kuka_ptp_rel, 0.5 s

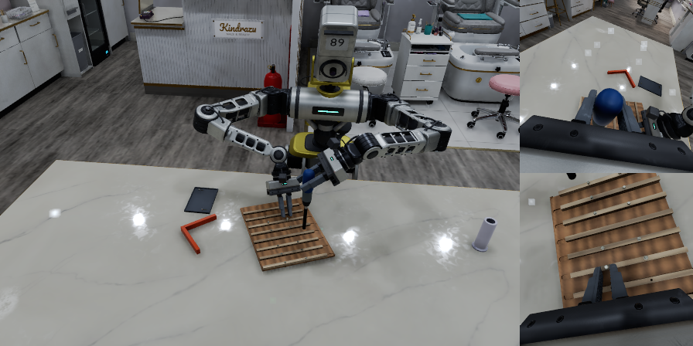R joints 95 47 -113 129 -131 59 -107, 422 -117 38, 48 21 -85, 38 -92 -1, 14. L joints 97 25 -85 82 -64 43 -23, 547 -67 265, 25 -82 -52, -96 -29 1, 34. Torso joints 300. Base. Camera 1492 -57 940, -82 -12 -57, -15 99 0

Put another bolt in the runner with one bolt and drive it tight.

R: PTP_REL {A1 -0.55, A2 6.79, A3 0.53, A4 3.35, A5 -9.20, A6 -3.07, A7 0.40}
L: PTP_REL {A1 -0.43, A2 0.23, A3 -1.21, A4 8.22, A5 -2.26, A6 -3.09, A7 3.50}
L: GRIP(0.3)
